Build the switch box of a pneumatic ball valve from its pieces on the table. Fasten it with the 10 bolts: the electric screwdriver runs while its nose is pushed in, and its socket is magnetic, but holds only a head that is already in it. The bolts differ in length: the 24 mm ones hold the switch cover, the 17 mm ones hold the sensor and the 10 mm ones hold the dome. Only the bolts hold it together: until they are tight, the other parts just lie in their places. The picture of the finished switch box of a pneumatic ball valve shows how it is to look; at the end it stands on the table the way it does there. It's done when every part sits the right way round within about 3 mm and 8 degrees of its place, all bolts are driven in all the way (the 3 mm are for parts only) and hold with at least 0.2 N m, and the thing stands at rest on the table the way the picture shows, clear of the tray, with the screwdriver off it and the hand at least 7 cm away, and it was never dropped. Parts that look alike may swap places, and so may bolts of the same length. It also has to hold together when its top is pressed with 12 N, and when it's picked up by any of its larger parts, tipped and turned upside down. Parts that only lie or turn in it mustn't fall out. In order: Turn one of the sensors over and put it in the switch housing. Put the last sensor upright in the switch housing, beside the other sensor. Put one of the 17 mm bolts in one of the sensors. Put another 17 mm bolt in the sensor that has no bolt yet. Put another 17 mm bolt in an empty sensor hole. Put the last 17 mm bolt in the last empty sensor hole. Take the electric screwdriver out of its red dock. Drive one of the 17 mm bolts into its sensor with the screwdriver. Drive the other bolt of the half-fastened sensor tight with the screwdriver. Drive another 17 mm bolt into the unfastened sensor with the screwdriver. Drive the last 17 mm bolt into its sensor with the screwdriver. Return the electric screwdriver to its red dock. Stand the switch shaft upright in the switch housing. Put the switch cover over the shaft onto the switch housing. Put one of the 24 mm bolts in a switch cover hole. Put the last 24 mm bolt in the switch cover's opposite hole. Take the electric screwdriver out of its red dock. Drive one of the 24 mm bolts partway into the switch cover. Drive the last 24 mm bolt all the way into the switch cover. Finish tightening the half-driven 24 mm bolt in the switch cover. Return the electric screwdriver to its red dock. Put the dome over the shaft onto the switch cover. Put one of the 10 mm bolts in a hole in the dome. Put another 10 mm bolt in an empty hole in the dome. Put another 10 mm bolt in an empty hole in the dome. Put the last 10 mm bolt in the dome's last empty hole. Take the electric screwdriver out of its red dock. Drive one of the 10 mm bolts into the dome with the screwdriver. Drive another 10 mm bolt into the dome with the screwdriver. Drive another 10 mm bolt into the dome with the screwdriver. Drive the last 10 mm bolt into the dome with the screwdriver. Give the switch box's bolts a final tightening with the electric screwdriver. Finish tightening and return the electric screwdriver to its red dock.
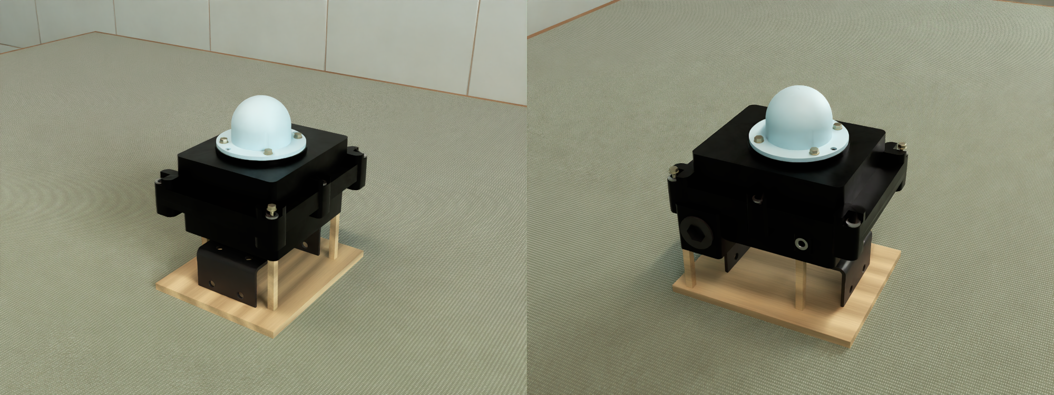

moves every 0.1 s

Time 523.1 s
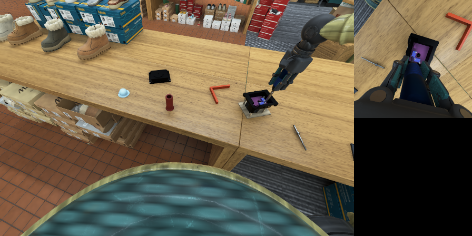C553 R614611385499600501481499598031e661512281

R502503499
R501502500
R499501500
hold
